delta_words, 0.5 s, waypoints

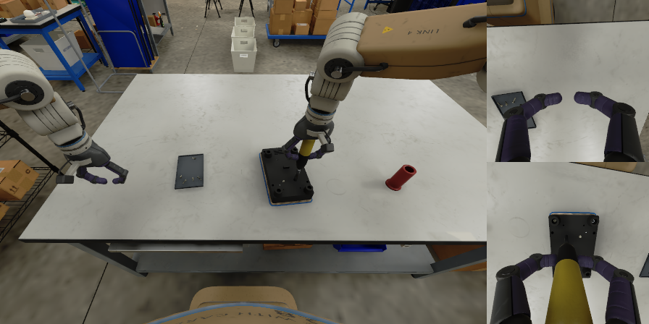R 166 426 365, -2 100 1, -100 -2 -8, 24, tips 0 -22 129, 0 19 130. L -370 466 311, 0 100 0, -100 0 0, 17, tips 0 17 130, 0 -16 130. Base. Head 0 50. Camera 574, 0 77 64, 100 0 0

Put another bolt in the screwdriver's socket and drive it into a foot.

R left 1 up 15 tipaway 0 close 15t500519489i500470480 L away 1 tipaway 0 open 1t500500500i500500500
